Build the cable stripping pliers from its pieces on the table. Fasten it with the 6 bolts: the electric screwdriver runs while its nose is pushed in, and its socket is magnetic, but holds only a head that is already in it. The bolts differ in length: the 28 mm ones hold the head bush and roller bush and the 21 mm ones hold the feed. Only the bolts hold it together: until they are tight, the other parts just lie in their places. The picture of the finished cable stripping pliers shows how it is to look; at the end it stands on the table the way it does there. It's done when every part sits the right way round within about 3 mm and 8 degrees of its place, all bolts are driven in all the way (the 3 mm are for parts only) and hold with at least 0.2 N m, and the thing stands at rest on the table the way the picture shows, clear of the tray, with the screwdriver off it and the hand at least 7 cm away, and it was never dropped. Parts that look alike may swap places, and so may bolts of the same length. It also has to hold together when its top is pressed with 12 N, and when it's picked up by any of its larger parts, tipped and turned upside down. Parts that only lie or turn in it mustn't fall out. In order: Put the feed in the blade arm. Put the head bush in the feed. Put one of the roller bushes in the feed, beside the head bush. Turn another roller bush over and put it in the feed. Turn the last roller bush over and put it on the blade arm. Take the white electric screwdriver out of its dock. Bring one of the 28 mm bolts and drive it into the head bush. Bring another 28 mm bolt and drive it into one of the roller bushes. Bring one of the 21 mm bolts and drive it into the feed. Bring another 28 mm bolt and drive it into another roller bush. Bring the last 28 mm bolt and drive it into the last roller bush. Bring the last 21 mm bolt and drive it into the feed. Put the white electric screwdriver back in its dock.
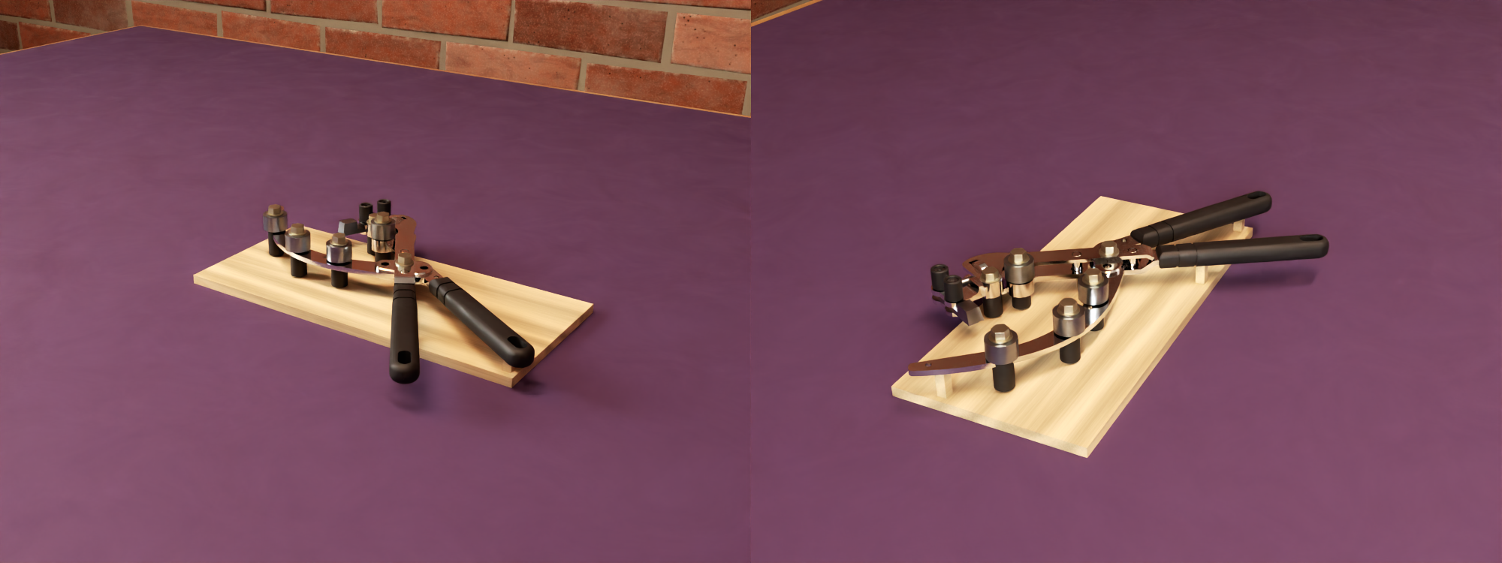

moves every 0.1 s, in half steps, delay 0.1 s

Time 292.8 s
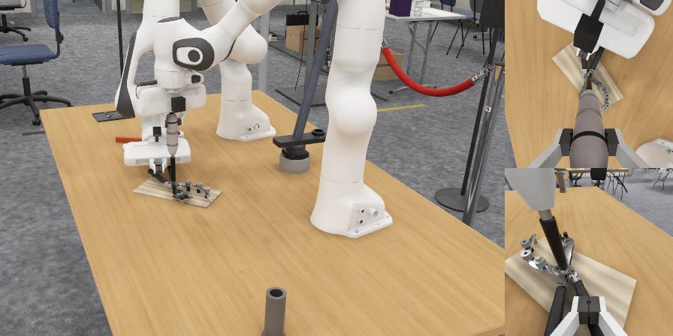C524 R436682636519536409402501480001e447552714 L447642626500600501582499557032e545530595

L502510501
hold
hold
L501510498
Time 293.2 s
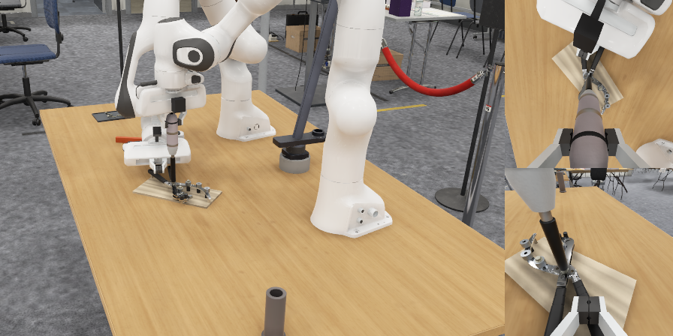C524 R436682636519536409402501480001e447552714 L447642626500600501582500557032e545530595

hold
hold
hold
L502510501
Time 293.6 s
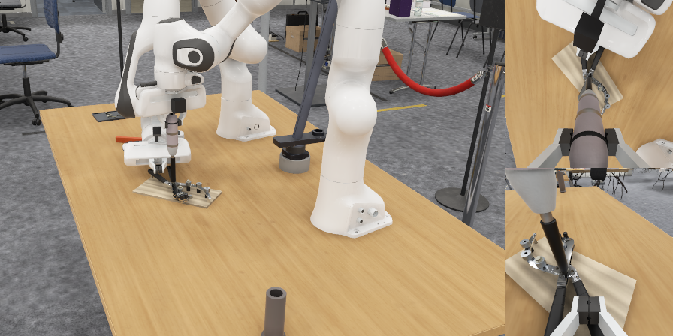C524 R436682636519536409402501480001e447552714 L447642626500600501582499557032e544530595

hold
hold
L500510500
hold
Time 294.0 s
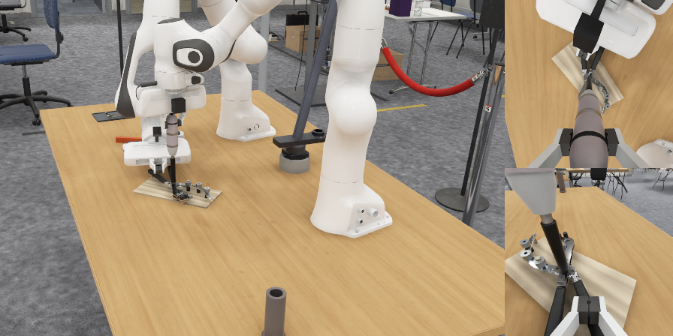C524 R436682636519536409402501480001e447552714 L447642626500600501582500557032e544530595

L503510499
L503510499
L502512501
hold
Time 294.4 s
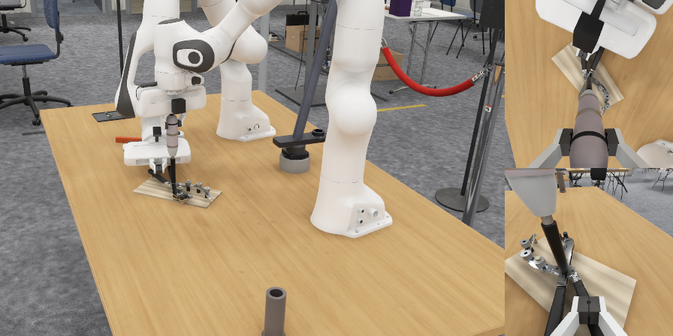C524 R436682636519536409402501480001e447552714 L447643626500600501582500557032e544530595

hold
hold
L501510498
L503512499
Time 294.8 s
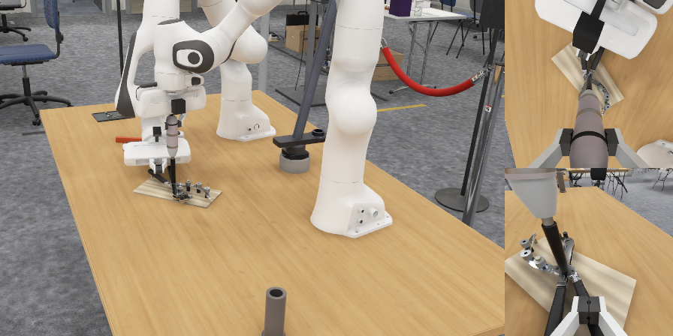C524 R436682636519536409402501480001e447552714 L447643626500600501582499557032e544530595

hold
hold
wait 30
R500502500
R500504500 L503510499
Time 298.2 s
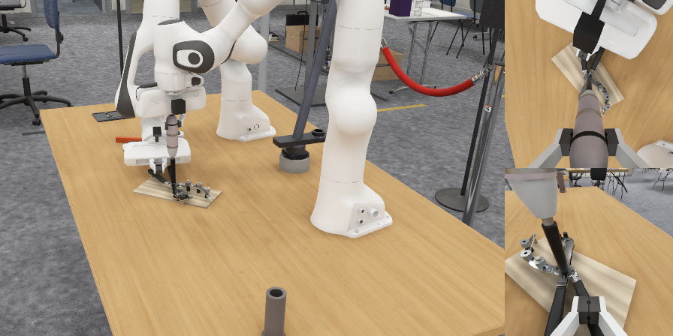C524 R436682636519536409402501480001e447552714 L447643626500600501582500557032e544530595

R500504500 L503508499
R500504500 L503506499
R500506500 L503504499
L500502500
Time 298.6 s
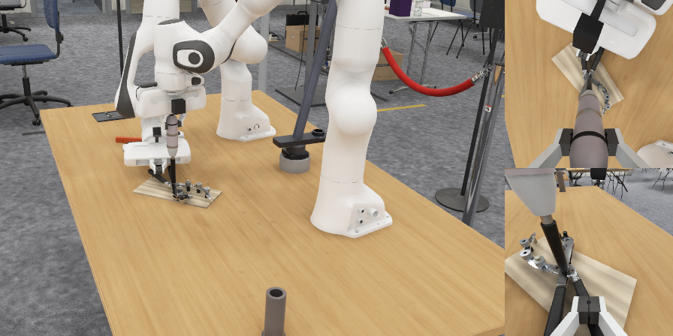C524 R436682636519537409402501480001e447552714 L447643626500600501582500557032e544530595

R500508500 L500500500
R500508500 L503500499
R500510500 L503498499
L502492501
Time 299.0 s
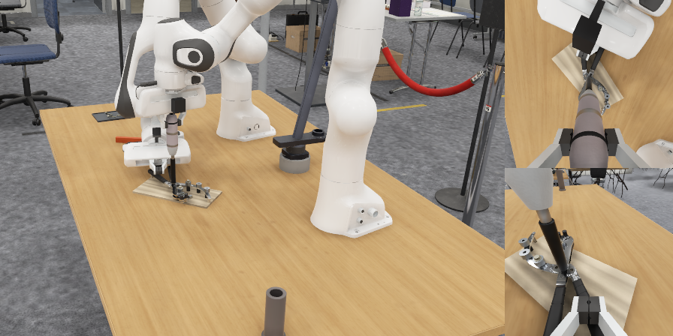C524 R436683636519538409402502480001e447552714 L447642626500600501582500557032e545530595

R500510500 L500486500
L500470500
L500454500
L500436500
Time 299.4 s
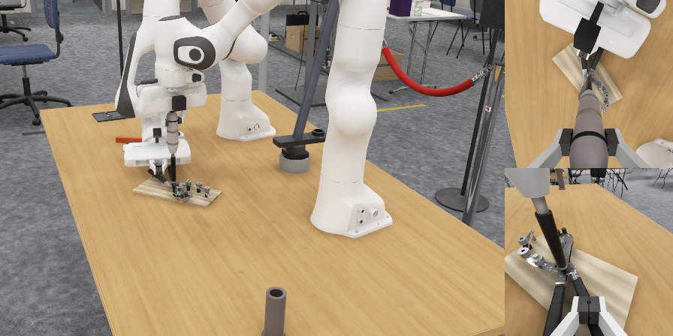C524 R436683636519538410402501480001e447552713 L448640626500600501582500557032e547529595

L500416500
R501494498 L498404499
R499468497 L500406500
R496442503495498504500 L502424501
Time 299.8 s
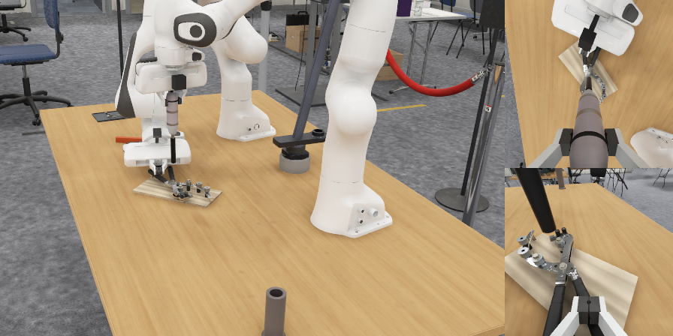C524 R436683636519538410402501480001e447552714 L448624626499600501582500557032e555528595

R490432515499496511500 L500446500
R484440534500490525512 L500468500
R472452557503482542500 L498482499
R460462579506474557500 L497490501
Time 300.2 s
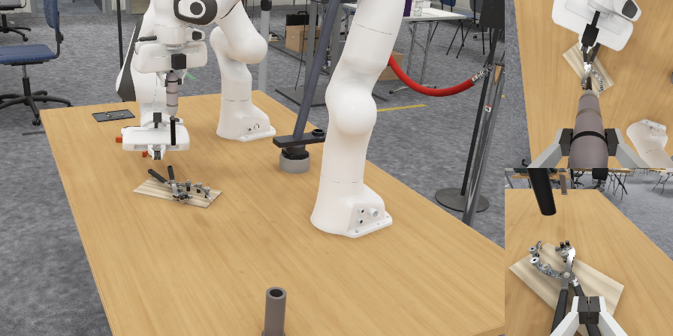C524 R434670639518539410403492477001e455543721 L448612626500600501582500557032e560528595

R454466591508468566500 L500496500
R451470596508462570500
R449474600510460571500
R450478603511458569500
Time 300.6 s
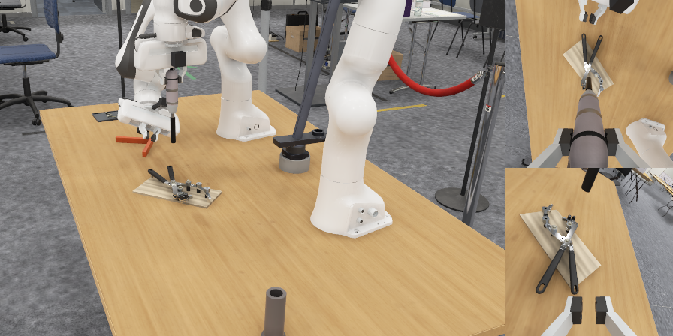C524 R425663658517552416423454456013e464534732 L448611626500600501582500557032e560528595

R450480603512454567500
R449484600513450566500
R447484599514448564500
R448488602514446559500
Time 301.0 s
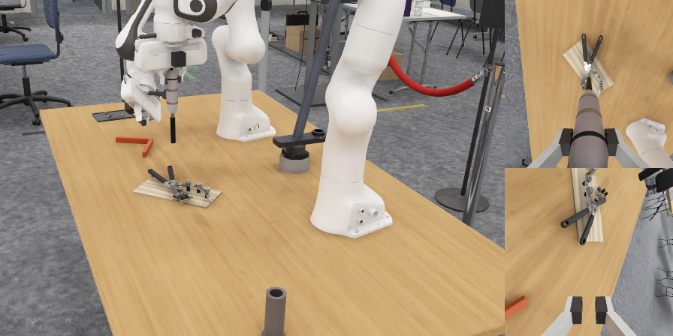C524 R416658679514566426472431433013e472530742 L448611626500600501582500557032e560528595

R447492603515444558500
R446500605516442556500
R446504605517440554500
R448508606518436552500
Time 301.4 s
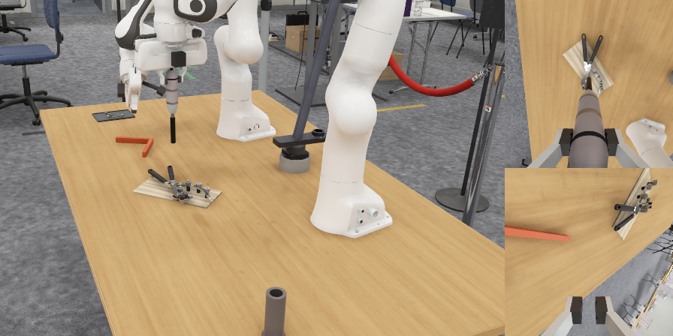C524 R405656700510579439530439427013e476529748 L448611626500600501582500557032e560528595

R446508605519434549500
R446510605519434544500
R448514606520432543500
R448520606521432541500
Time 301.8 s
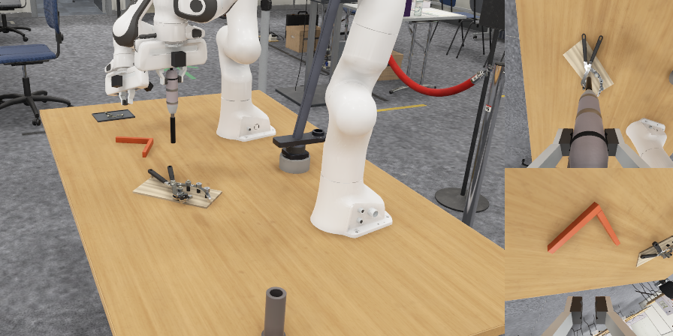C524 R395658722506588454579467448013e474529751 L448611626500600501582500557032e560528595

R447524603521430536500
R447528603523430533500
R447530603524430531500
R450534603524428527500
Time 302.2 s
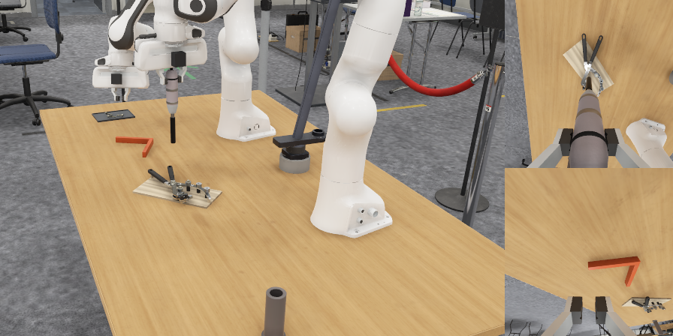C524 R385662744501595469600497493013e466531752 L448611626500600501582500557032e560528595

R450536603526428523500
R448538602525428520500
R448542597527428517500
R452546595526432514500
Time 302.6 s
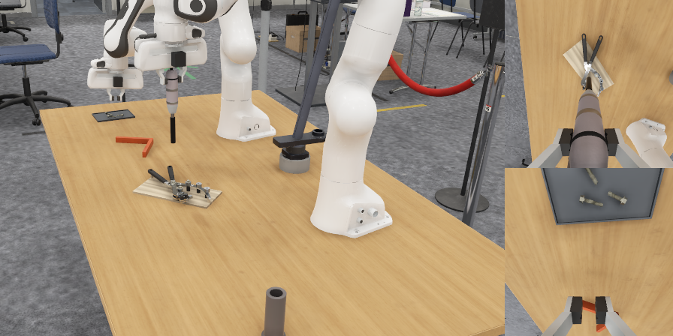C524 R375669766496599486589510545013e454536753 L448611626499600501582500557032e560528595

R455546589526434511500
R460546579523444508500
R471546559520458506500
R482546538512474504500
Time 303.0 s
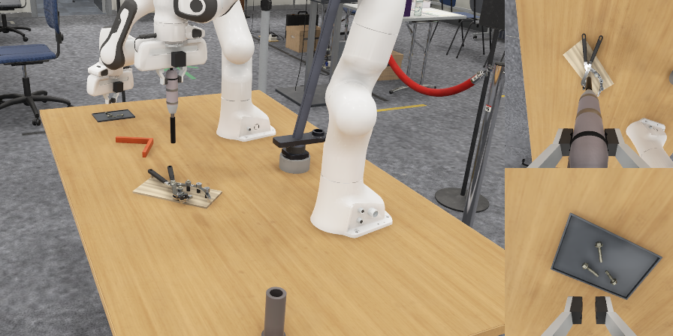C524 R366678784493600500557504582013e441543756 L448611626499600501582500557032e560528595

R492542516505488503500
R495532504
hold
hold
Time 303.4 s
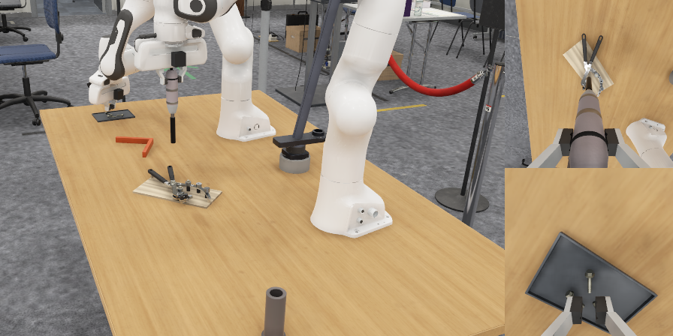C524 R364686789491600505547500588013e434549759 L448611626500600501582500557032e560528595

hold
hold
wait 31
R496510503
R493520505
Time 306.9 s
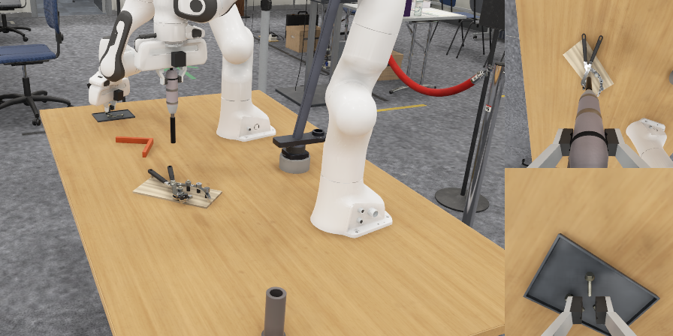C524 R364687789491599505547500588013e434549759 L448611626500600501582500557032e560528595

R493524505
R496518503
R499512502
R500508500
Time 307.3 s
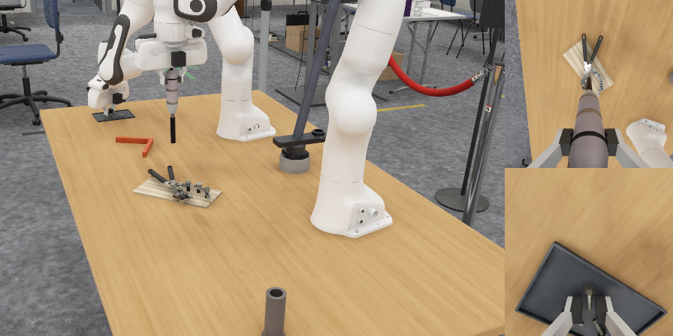C524 R363691790491599505547500588013e431553760 L448611626500600501582500557032e560528595

hold
R500500500500500500487
hold
hold
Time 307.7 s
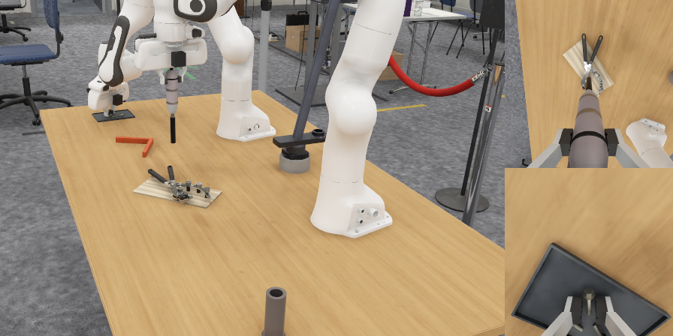C524 R363692790491599505547500588009e430553760 L448611626500600501582500557032e560528595

hold
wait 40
R500494500 L504498500
R501476498 L518498496
R501458494500502500500 L533498493
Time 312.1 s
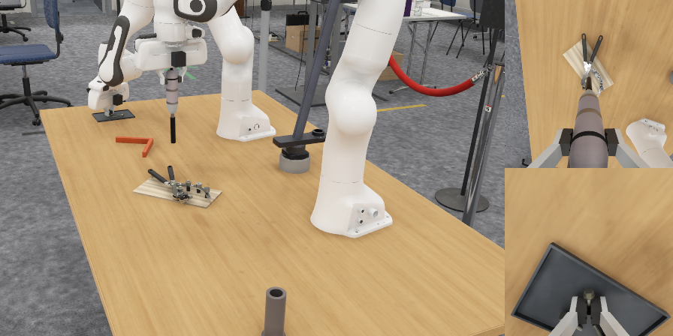C524 R363691790491599505547500588004e430553760 L448611626500600501582500557032e560528595

R509450482497510496500 L550498490
R522456467494518490500 L562500490
R535470442492530485500 L562498490
R548486422491542479500 L552500491
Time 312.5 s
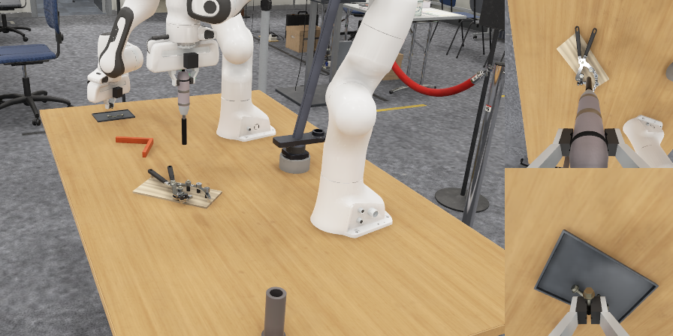C524 R365682786493600503553501585004e437546757 L458611624499600501582500557032e570528594

R557494406491550475500 L537500495
R561492401491554470500 L524500497
R563490398494554469500 L512500499
R563490398495554468500 L504502500
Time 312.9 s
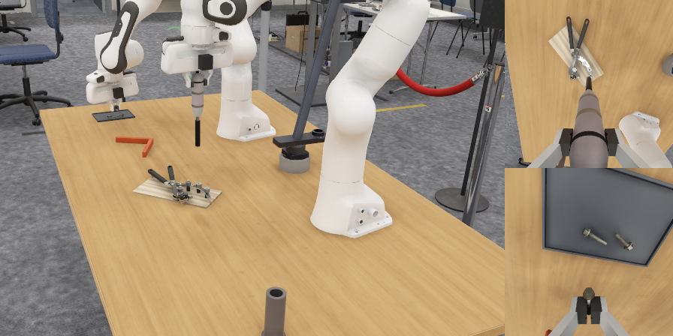C524 R376680768510599496579495561004e444542750 L466611622499600501582500557032e579529594

R563490398497552467500
R562490400501552464500
R561490399504550463500e515496472
R562490397506550463500
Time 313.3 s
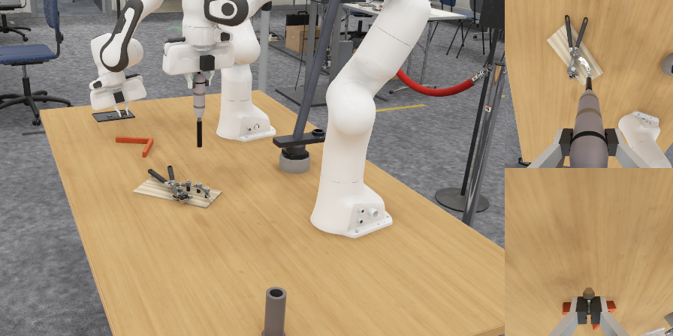C524 R388678747529595487593475527004e449539745 L467612622500600501582500557032e580529594

R563490395508550464500
R563490398509548462500
R564490396513546459500
R564490396515544458500
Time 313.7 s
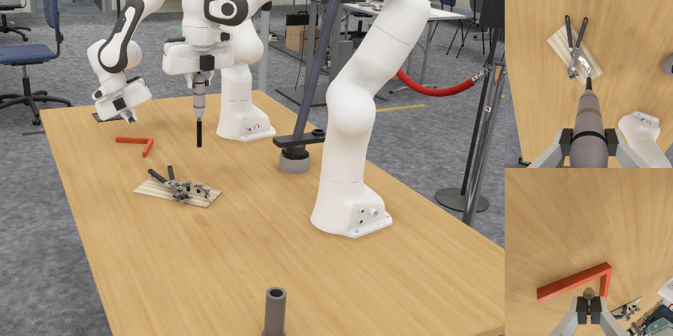C524 R401676725546586478587451491004e451538740 L467612623500600501582500557032e580529594

R562490397518544457500
R561490399518542457500
R562490397521540457500
R562490397523538456500
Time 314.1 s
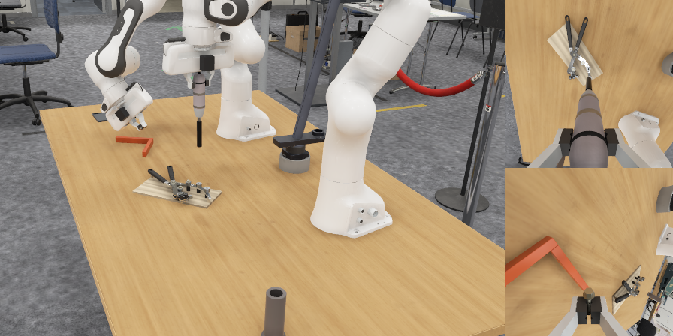C524 R413674704562572471560432458004e451540734 L467612622500600501582500557032e580529594

R563490398524534454500
R562488397524532454500
R562486397527530453500
R562488397530530452500e494524456
